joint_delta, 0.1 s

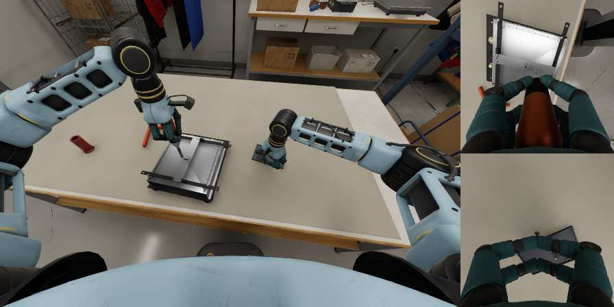R joints 66 42 -82 99 70 -84 14, 468 -162 62, 2 0 -100, 73 68 1, 0, tips 19 -5 108, 19 5 108, -19 5 108, -19 -5 109. L joints 86 48 -71 111 94 -105 62, 432 175 265, -2 -1 -100, -100 0 2, 9, tips 21 12 129, 19 -14 130, -19 -4 129, -19 6 130. Torso joints 683. Base. Head 0 55. Camera 126 0 612, 57 0 -82, 0 -100 0

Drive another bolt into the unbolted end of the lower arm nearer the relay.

R476558515590500486787500t500505496i500492493m500490492r500511491 L502499501499501497500491t498483491i500530482m500528480r500470480 B500500500
